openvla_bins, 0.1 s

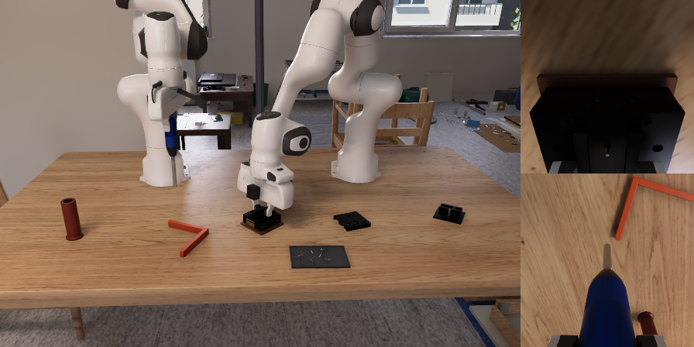R -247 -135 1170, 0 92 39, -14 38 -91, 35. L 7 105 1261, -6 94 32, 68 27 -68, 33. Camera 631, 0 -92 -38

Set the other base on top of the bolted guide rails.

128 128 128 128 128 128 0 127 128 129 128 128 127 151
